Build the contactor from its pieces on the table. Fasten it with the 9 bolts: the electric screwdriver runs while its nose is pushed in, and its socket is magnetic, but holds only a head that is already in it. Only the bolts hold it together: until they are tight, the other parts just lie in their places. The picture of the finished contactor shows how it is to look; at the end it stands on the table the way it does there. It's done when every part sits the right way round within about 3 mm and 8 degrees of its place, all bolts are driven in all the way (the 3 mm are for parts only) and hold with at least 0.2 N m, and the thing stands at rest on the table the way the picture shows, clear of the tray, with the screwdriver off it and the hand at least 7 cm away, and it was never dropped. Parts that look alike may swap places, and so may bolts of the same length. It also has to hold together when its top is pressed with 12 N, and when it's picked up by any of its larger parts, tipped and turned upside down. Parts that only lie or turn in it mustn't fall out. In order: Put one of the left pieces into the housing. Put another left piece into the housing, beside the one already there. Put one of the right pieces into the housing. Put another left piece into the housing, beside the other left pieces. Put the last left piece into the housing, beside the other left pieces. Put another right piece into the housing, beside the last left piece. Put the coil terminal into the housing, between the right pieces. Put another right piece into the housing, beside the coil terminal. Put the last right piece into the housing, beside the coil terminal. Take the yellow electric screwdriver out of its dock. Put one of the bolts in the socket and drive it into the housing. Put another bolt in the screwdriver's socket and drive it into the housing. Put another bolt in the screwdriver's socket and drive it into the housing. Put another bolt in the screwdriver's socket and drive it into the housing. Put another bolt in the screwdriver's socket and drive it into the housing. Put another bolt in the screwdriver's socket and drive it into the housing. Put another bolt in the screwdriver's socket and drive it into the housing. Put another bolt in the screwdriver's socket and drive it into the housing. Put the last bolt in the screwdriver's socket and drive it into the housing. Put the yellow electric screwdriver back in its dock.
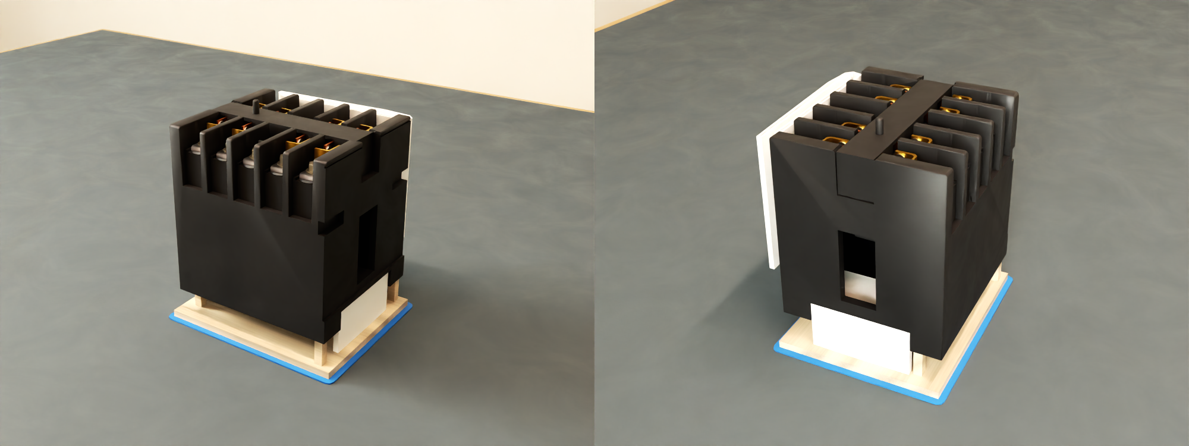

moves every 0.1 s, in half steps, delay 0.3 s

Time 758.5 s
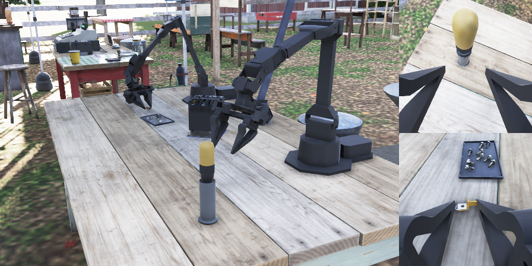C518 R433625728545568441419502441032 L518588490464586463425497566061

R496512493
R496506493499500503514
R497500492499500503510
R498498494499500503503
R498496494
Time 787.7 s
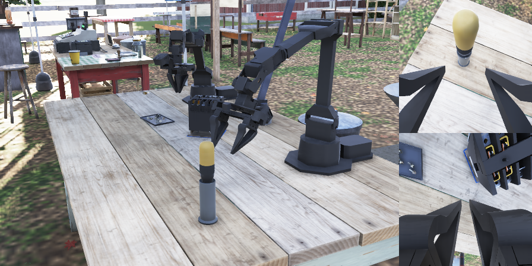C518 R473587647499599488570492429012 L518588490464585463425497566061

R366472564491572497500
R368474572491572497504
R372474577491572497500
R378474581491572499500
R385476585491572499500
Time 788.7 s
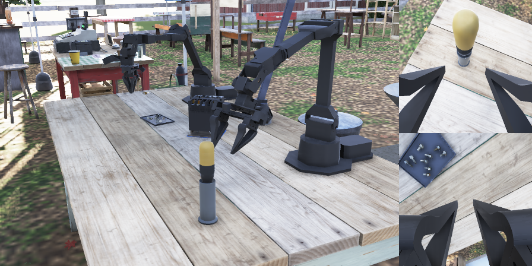C518 R423593673495599490479489403024 L518588490464585463425497566061

R409480613492574501500
R415480617492574501500
R421480622492576501500
R427482628491576503505
R432484631491576503500
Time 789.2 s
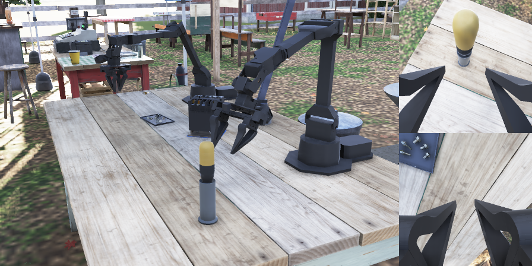C518 R404596694494599492434490426028 L518588490464585463425497566061

R440484634491576503500
R446484634492578503500
R453484636492578503504
R461486640492578503500
R468486644493580504500
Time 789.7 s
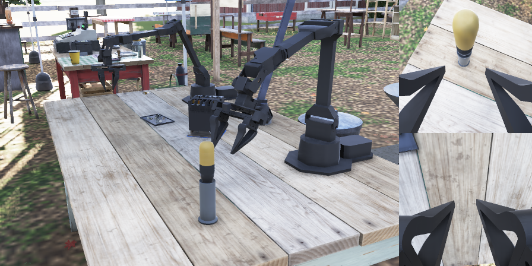C518 R390599719492599493405491469033 L518588490464585463425497566061

R478488647493580504500
R487488648493582504504
R491488649493580504500
R497488647493582504500
R503490647493584504500
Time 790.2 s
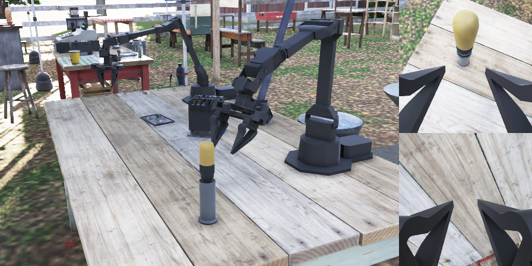C518 R384602746492600495403493523041 L518588490464585463425497566061

R513494645493584504500
R523496644496584506500
R533494641496586506504
R540492638496586506500
R546494636496588506500
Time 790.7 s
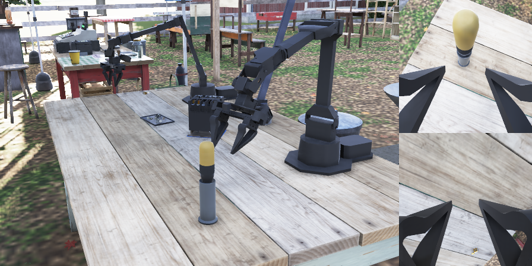C518 R384606775492600497431496572041 L518588490464585463425497566061

R552496635496588506497
R559500630496590506500
R567502629496590506500
R573502623496590506507
R579500615497590505500
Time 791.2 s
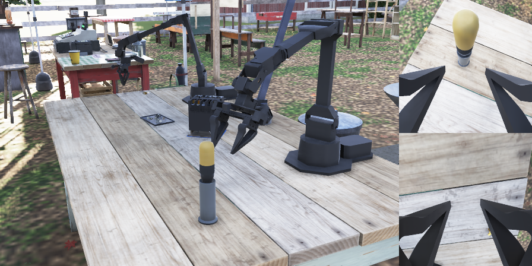C518 R393610802492600499484499599045 L518588490464585463425497566061

R574498595497578505500
R560494571500562506500
R541490545500540506500
hold
R508482510502510506500
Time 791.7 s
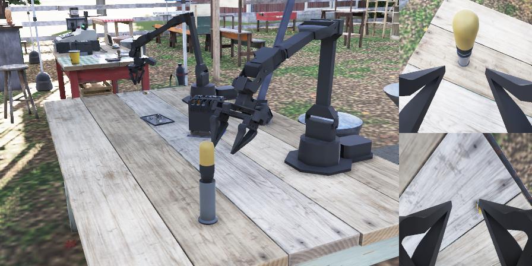C518 R408614824493600501542502591042 L518588490464585463425497566061

hold
hold
hold
hold
hold
